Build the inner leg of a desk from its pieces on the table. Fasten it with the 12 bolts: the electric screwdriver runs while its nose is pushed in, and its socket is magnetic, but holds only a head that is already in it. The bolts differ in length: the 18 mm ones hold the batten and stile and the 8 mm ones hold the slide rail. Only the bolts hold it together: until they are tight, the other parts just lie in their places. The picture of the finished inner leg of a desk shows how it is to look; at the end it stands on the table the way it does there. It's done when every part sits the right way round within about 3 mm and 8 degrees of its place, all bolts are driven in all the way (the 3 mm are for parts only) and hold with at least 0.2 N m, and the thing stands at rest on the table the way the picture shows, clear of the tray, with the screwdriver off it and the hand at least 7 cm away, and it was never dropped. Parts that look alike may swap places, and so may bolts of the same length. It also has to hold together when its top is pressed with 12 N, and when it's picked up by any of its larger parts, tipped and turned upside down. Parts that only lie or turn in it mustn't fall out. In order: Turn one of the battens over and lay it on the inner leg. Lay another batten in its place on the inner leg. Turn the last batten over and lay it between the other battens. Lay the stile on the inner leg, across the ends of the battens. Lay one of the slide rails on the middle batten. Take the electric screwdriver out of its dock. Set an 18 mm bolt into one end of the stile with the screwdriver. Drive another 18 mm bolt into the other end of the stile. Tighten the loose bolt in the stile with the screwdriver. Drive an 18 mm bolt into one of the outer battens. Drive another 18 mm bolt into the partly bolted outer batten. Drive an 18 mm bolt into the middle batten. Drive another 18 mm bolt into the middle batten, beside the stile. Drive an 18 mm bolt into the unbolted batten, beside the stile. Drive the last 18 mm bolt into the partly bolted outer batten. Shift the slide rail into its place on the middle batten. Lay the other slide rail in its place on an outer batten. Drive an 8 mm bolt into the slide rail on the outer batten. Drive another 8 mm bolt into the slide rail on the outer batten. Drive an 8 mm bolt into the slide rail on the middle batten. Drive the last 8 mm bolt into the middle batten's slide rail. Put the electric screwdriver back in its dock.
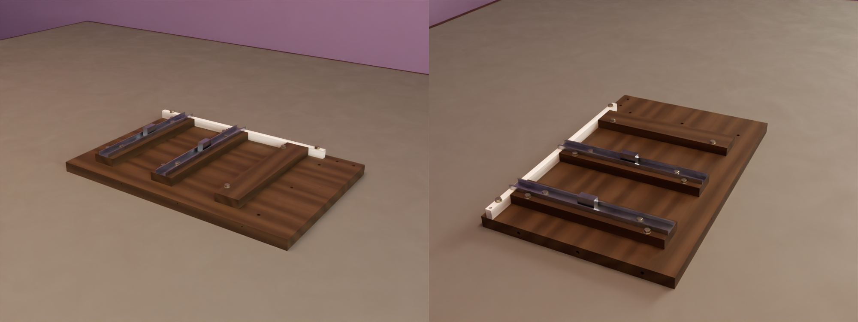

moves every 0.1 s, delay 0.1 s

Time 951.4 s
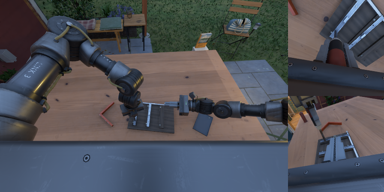C560 R532653317404522515516500599002e639593281 L486659303499600501594500535031e441558328 E500560

hold
hold
hold
hold
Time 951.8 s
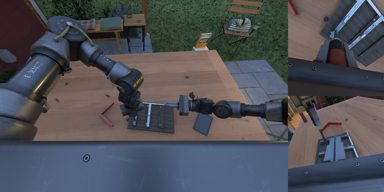C560 R532653317404522515516500599002e639593281 L486659303499600501594500535031e441558328 E500560

hold
hold
hold
hold
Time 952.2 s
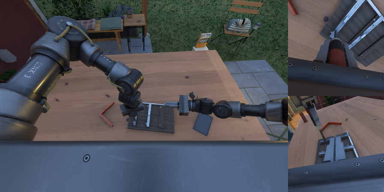C560 R532653317404522515516500599002e639593281 L486659303499600501594500535031e441558328 E500560

hold
hold
hold
hold
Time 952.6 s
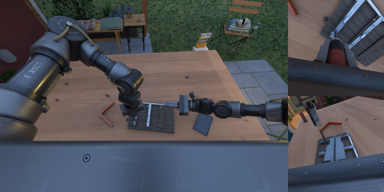C560 R532653317404522515516500599002e639593281 L486659303499600501594500535031e441558328 E500560

hold
hold
hold
hold
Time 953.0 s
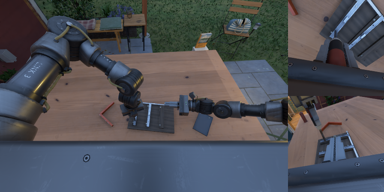C560 R532653317404522515516500599002e639593281 L486659303499600501594500535031e441558328 E500560

hold
hold
hold
hold
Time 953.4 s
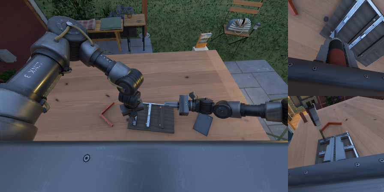C560 R532653317404522515516500599002e639593281 L486659303499600501594500535031e441558328 E500560

hold
hold
hold
hold
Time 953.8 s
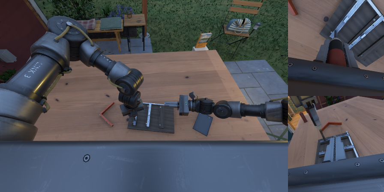C560 R532653317404522515516500599002e639593281 L486659303499600501594500535031e441558328 E500560

hold
hold
hold
hold
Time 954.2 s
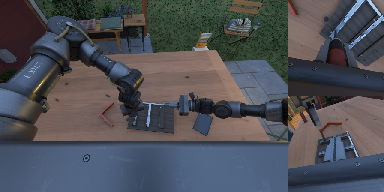C560 R532653317404522515516500599002e639593281 L486659303499600501594500535031e441558328 E500560

hold
hold
hold
hold
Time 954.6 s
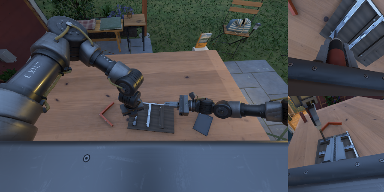C560 R532653317404522515516500599002e639593281 L486659303499600501594500535031e441558328 E500560

hold
hold
hold
hold
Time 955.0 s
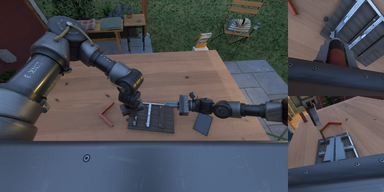C560 R532653317404522515516500599002e639593281 L486659303499600501594500535031e441558328 E500560

hold
hold
hold
hold
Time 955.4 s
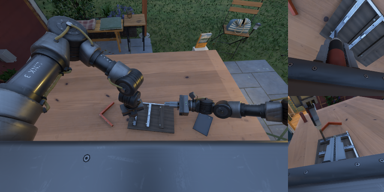C560 R532653317404522515516500599002e639593281 L486659303499600501594500535031e441558328 E500560

hold
hold
hold
hold
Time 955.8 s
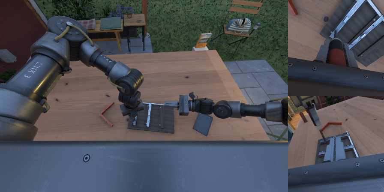C560 R532653317404522515516500599002e639593281 L486659303499600501594500535031e441558328 E500560

hold
hold
hold
hold
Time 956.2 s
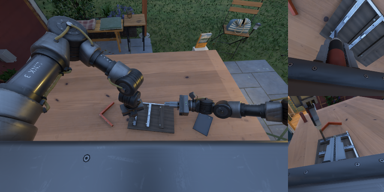C560 R532653317404522515516500599002e639593281 L486659303499600501594500535031e441558328 E500560

hold
hold
hold
hold
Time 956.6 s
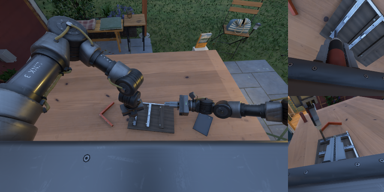C560 R532653317404522515516500599002e639593281 L486659303499600501594500535031e441558328 E500560

hold
hold
hold
hold
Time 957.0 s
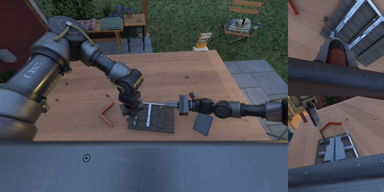C560 R532653317404522515516500599002e639593281 L486659303499600501594500535031e441558328 E500560

hold
hold
hold
hold
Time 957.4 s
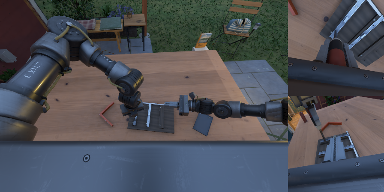C560 R532653317404522515516500599002e639593281 L486659303499600501594500535031e441558328 E500560

hold
hold
hold
hold
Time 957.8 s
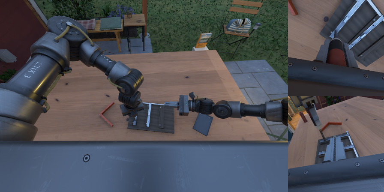C560 R532653317404522515516500599002e639593281 L486659303499600501594500535031e441558328 E500560

hold
hold
hold
hold
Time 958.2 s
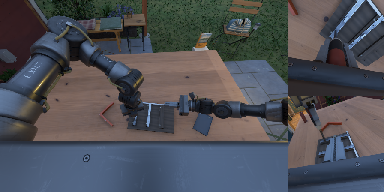C560 R532653317404522515516500599002e639593281 L486659303499600501594500535031e441558328 E500560

hold
hold
hold
hold
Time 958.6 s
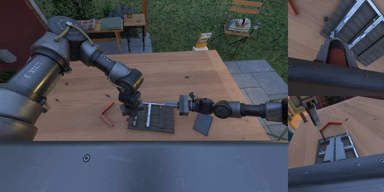C560 R532653317404522515516500599002e639593281 L486659303499600501594500535031e441558328 E500560

hold
hold
hold
hold
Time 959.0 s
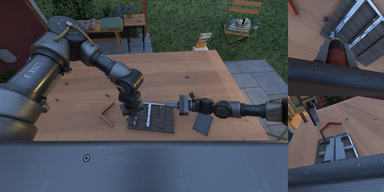C560 R532653317404522515516500599002e639593281 L486659303499600501594500535031e441558328 E500560

hold
hold
hold
hold
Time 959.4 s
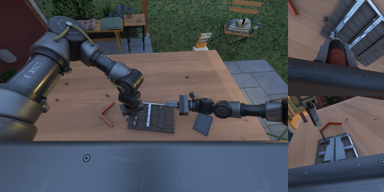C560 R532653317404522515516500599002e639593281 L486659303499600501594500535031e441558328 E500560

hold
hold
hold
hold
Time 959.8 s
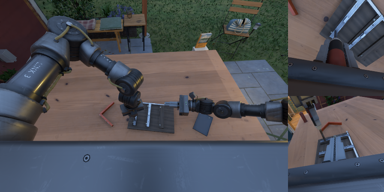C560 R532653317404522515516500599002e639593281 L486659303499600501594500535031e441558328 E500560

hold
hold
hold
hold
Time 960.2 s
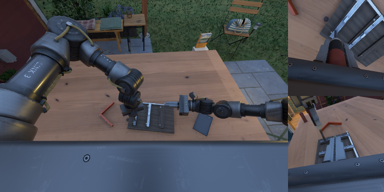C560 R532653317404522515516500599002e639593281 L486659303499600501594500535031e441558328 E500560

hold
hold
hold
hold
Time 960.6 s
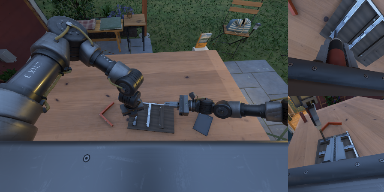C560 R532653317404522515516500599002e639593281 L486659303499600501594500535031e441558328 E500560

hold
hold
hold
hold
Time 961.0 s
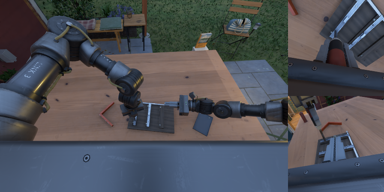C560 R532653317404522515516500599002e639593281 L486659303499600501594500535031e441558328 E500560

hold
hold
hold
hold
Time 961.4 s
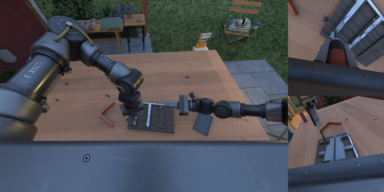C560 R532653317404522515516500599002e639593281 L486659303499600501594500535031e441558328 E500560

hold
hold
hold
hold
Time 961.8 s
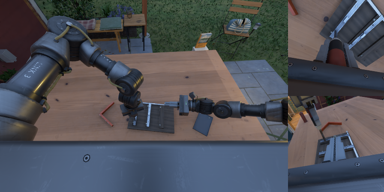C560 R532653317404522515516500599002e639593281 L486659303499600501594500535031e441558328 E500560

hold
hold
hold
hold
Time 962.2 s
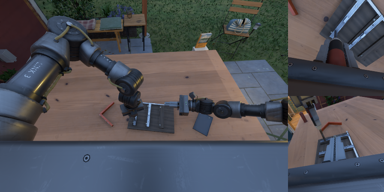C560 R532653317404522515516500599002e639593281 L486659303499600501594500535031e441558328 E500560

hold
hold
hold
hold
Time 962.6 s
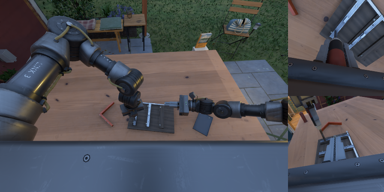C560 R532653317404522515516500599002e639593281 L486659303499600501594500535031e441558328 E500560

hold
hold
hold
hold
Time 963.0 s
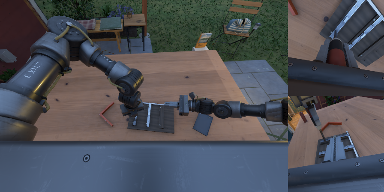C560 R532653317404522515516500599002e639593281 L486659303499600501594500535031e441558328 E500560

hold
hold
hold
hold
